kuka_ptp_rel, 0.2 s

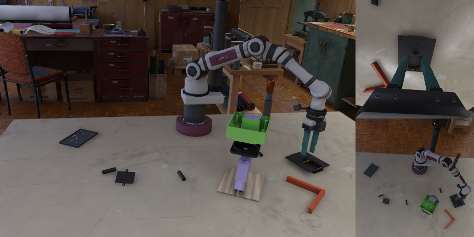R joints -47 56 66 -19 67 7, 354 382 64, 1 0 -100, -37 93 0, 36. Camera 1390 -289 674, -91 14 -40, 14 99 3

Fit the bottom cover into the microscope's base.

PTP_REL {A1 -0.12, A2 0.34, A3 0.37, A4 0.27, A5 -0.87, A6 0.42}
GRIP(32.4)
